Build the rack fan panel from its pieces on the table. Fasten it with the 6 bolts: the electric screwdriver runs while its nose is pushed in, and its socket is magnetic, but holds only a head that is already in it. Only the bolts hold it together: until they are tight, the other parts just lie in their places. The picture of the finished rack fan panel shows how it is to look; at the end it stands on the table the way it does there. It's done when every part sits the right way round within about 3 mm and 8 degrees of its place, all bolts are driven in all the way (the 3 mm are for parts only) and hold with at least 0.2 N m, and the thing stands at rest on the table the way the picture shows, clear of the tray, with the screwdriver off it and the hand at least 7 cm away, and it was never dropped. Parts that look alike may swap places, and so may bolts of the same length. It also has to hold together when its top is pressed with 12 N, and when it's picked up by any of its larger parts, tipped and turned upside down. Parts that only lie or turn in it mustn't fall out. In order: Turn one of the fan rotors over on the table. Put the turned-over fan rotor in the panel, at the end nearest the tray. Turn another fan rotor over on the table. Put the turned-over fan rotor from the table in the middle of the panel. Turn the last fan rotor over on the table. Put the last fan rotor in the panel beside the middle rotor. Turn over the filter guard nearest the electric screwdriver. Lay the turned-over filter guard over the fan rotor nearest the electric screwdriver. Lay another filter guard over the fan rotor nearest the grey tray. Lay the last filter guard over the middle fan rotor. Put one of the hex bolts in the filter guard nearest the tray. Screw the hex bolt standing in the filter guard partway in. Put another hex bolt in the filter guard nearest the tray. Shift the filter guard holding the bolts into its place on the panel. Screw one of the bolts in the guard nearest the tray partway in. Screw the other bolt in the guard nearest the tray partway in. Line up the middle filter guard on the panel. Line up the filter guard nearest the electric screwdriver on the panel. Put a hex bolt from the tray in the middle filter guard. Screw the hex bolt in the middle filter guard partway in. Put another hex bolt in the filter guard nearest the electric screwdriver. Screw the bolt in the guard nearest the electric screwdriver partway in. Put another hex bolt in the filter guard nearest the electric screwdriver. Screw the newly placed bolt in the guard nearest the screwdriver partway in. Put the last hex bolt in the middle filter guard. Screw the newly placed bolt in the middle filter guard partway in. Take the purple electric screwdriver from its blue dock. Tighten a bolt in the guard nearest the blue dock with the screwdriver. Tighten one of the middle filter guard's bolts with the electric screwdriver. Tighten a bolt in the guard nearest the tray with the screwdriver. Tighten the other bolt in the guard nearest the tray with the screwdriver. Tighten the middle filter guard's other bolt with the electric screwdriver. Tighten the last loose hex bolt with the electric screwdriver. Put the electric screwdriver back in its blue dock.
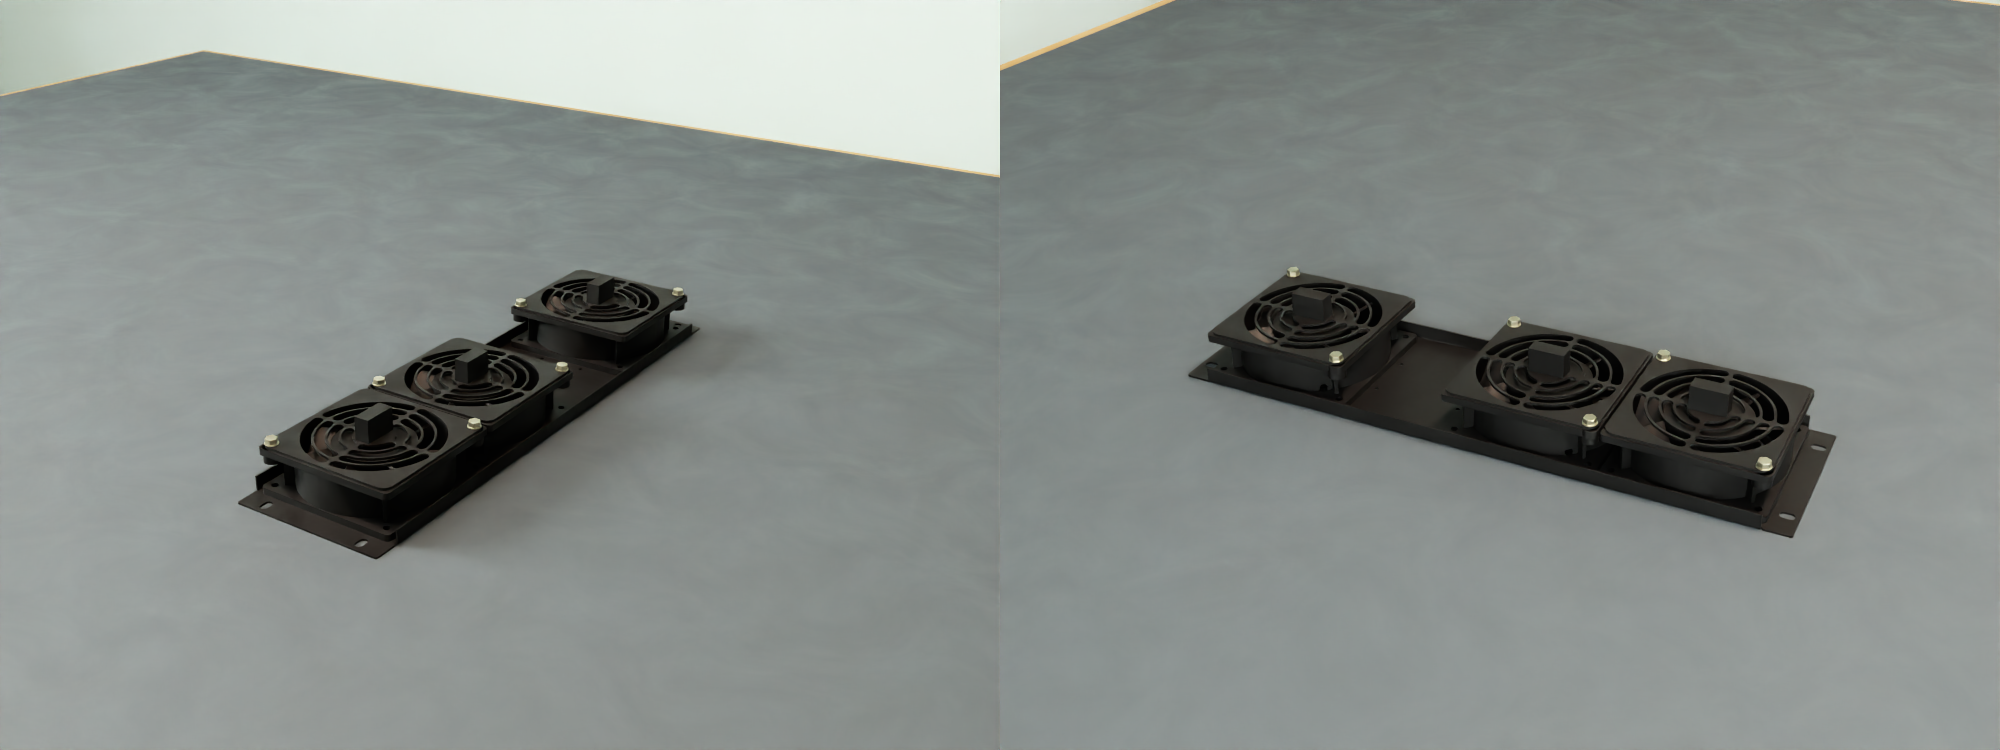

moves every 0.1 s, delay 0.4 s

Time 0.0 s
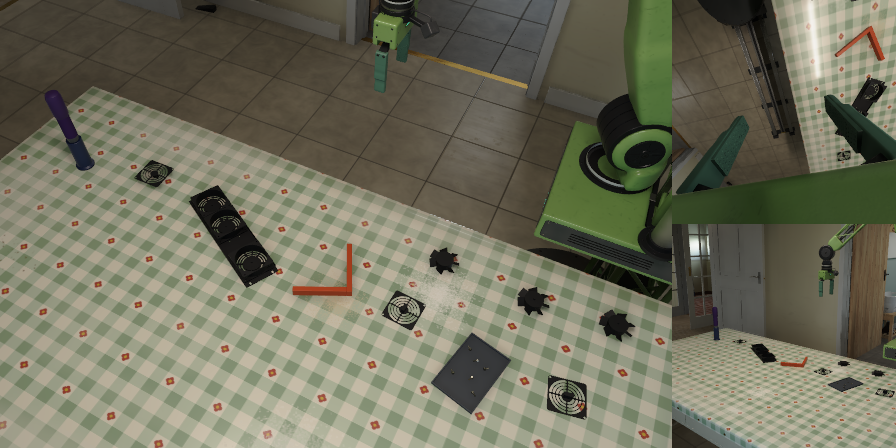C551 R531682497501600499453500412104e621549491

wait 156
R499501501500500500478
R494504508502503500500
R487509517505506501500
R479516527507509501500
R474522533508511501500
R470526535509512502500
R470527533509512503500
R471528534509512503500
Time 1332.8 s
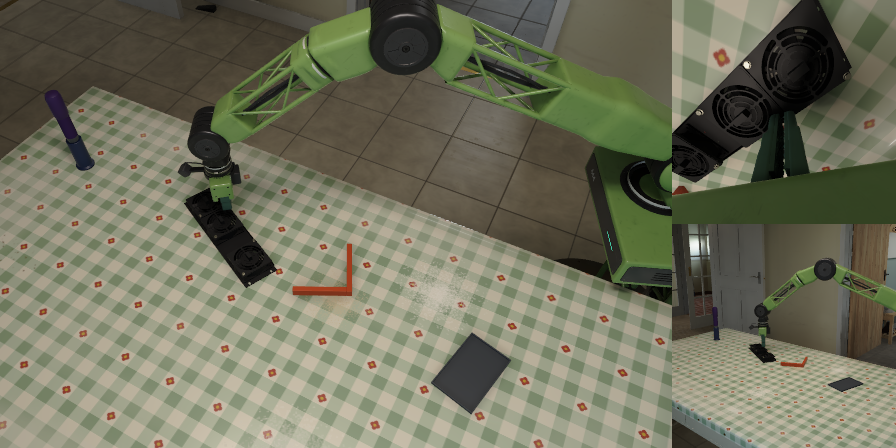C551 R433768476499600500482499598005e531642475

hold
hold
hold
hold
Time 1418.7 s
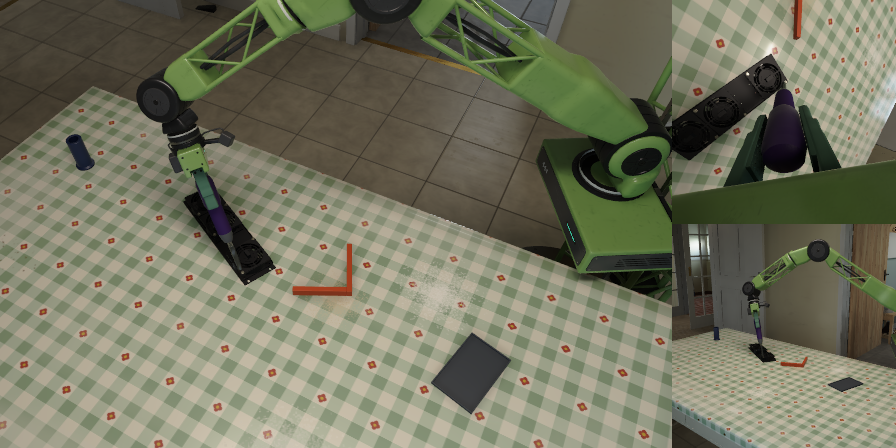C551 R437729447527588462523455414038e521617475

hold
R500499500499500499500
hold
hold
hold
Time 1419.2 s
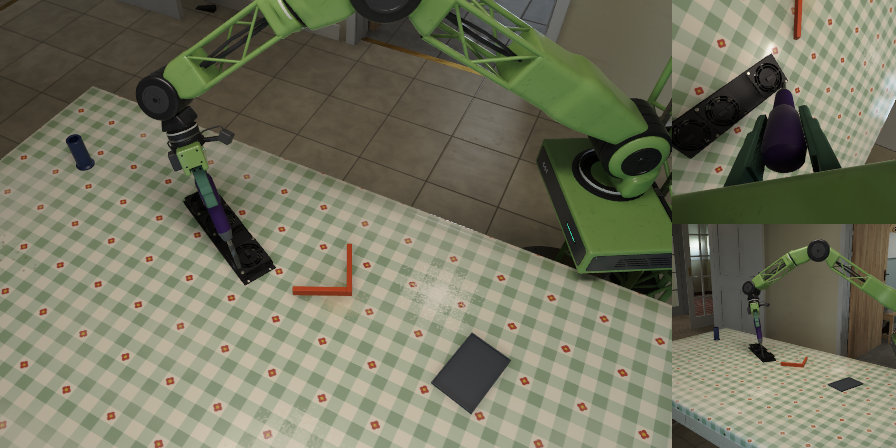C551 R437728448527588461523455414038e521617475

hold
hold
hold
hold
hold
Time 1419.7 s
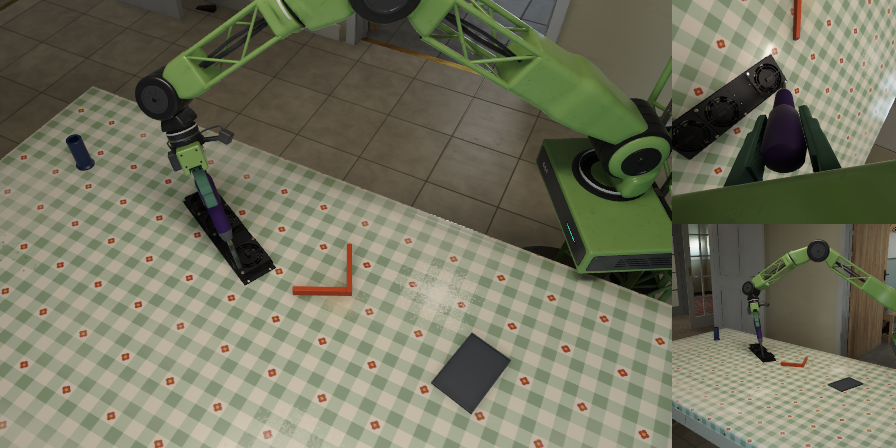C551 R437728447528588461523454414038e520617475

hold
R500498500
R497491503502499502500
R493482506504497504500
R488476510510492510500
R484478512516487517500
R485480511518485518500
R486484509517485516500
R488490506513488512500
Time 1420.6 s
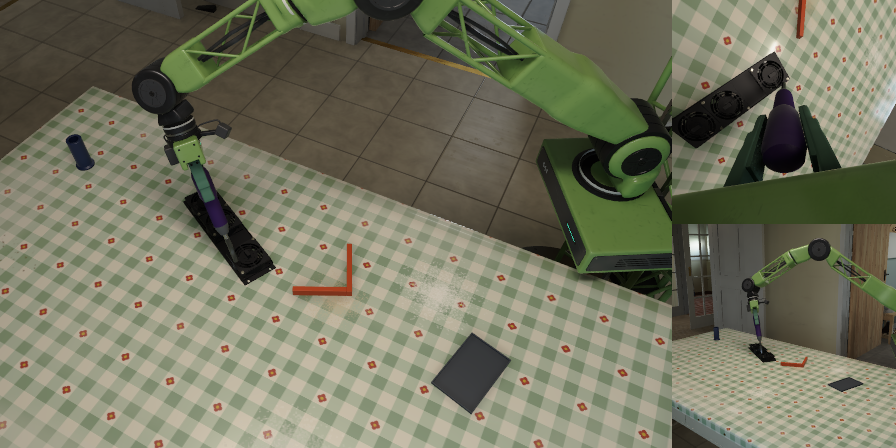C551 R435725449526590464526458413038e522615475

R493492503508492508500
R496495502504496504500
R499497501
hold
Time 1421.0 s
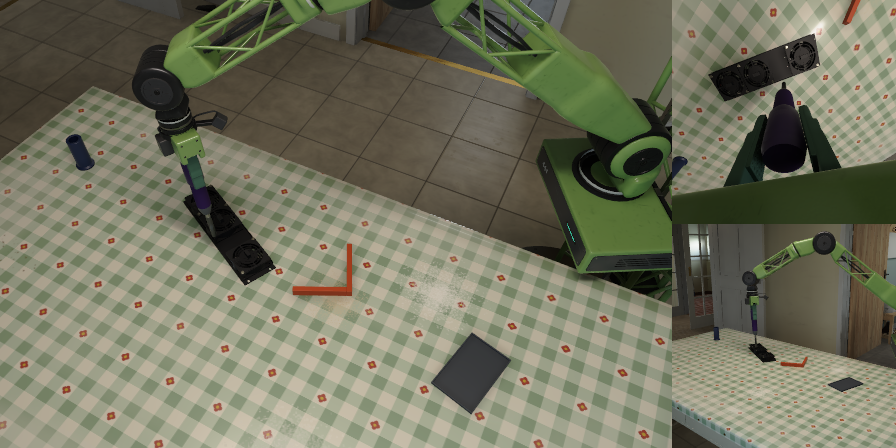C551 R428717454506600494553491415038e529607468

hold
hold
hold
hold
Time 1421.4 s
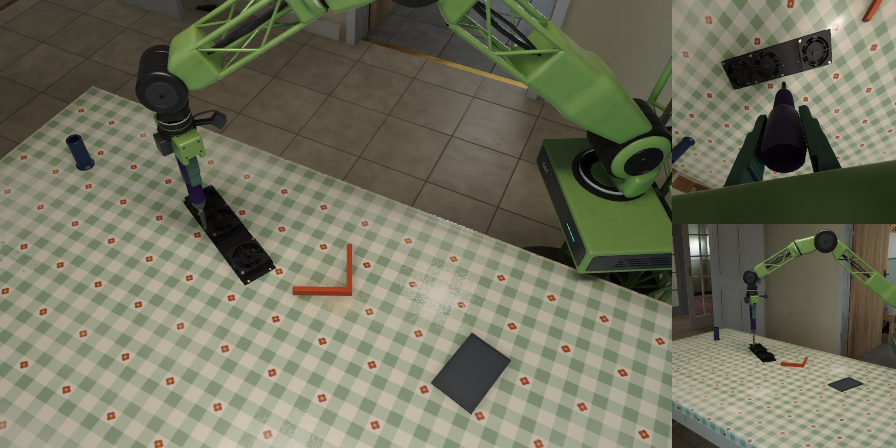C551 R426715454501600499557499418038e531605466

R500499500
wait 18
R502503502
R505509504
R507512505
R506512504
R504510503
R502508502
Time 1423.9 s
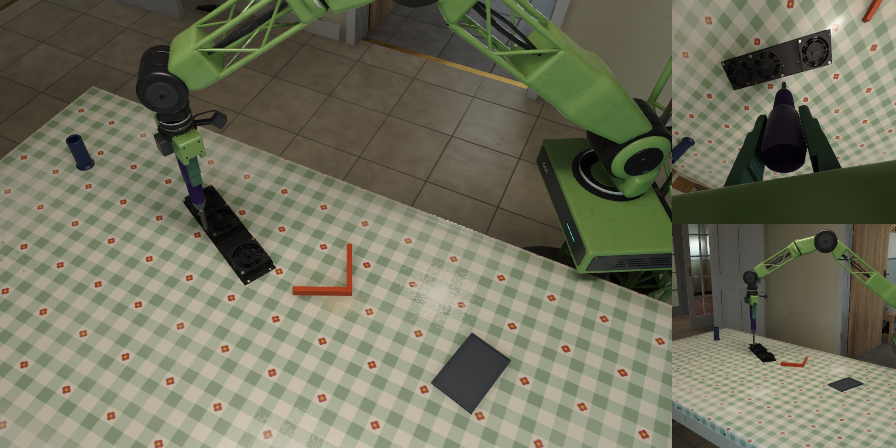C551 R427716455501600499557499418038e531605466

R501505500
hold
hold
hold
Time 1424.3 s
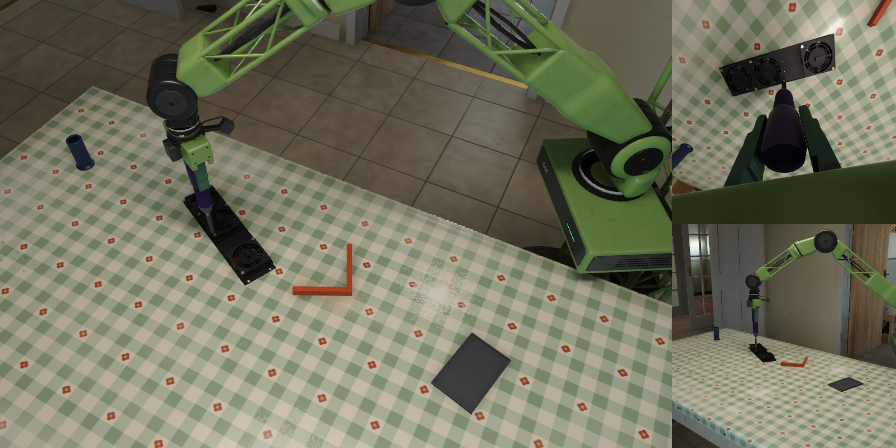C551 R429721456501600499557499418038e531605467

hold
hold
R500499501
R500500501
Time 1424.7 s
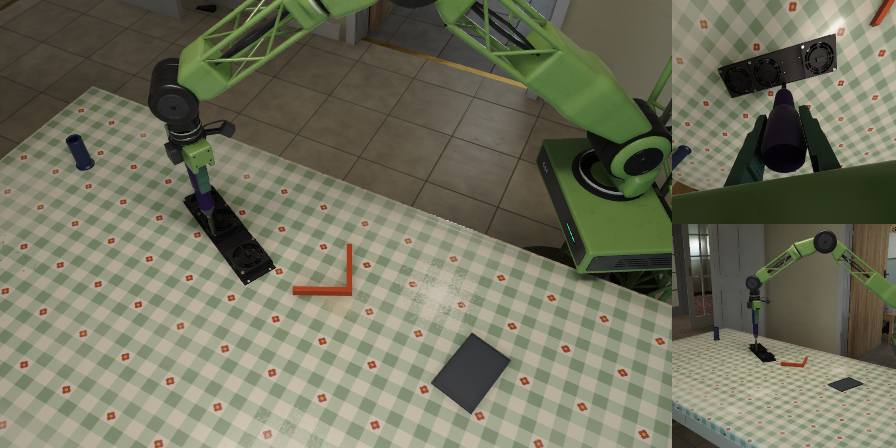C551 R429723456501600499557499418038e530605467

R501501500
R501501500
R500500500
R499500500
R500501500
hold
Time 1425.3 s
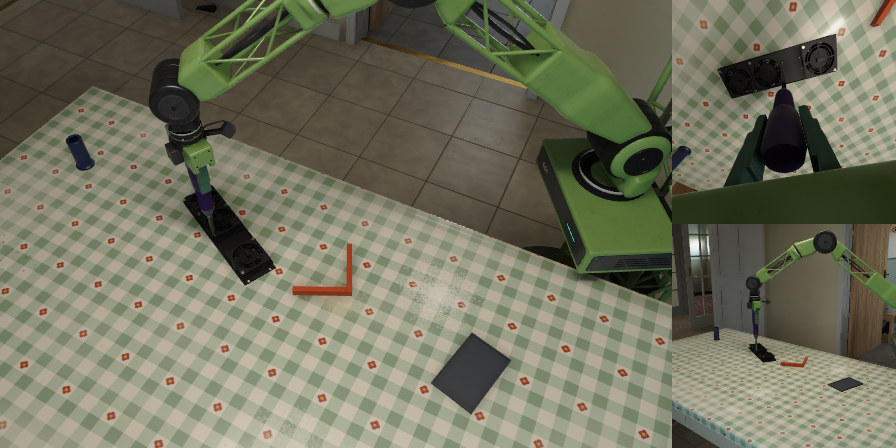C551 R429724457501600499557499418038e530605467

R500501500
R500500500
R500501500
hold
